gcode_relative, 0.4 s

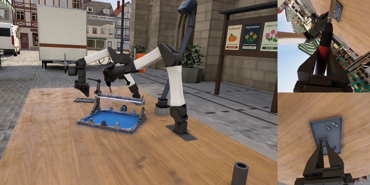R 406 -419 41, 0 0 -100, 35 94 0, 13. L 323 -181 206, 55 -80 -24, 54 56 -63, 31. Camera 655 1112 408, -39 -90 -21, -92 39 5

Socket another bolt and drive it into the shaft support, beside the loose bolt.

T1 G91 G1 X-0.9 Y-5.2 Z-0.1 A-0.1 B-0.1 C15.6 S13.5
T2 G91 G1 X0.0 Y0.0 Z0.0 A0.0 B0.0 C0.0 S21.0
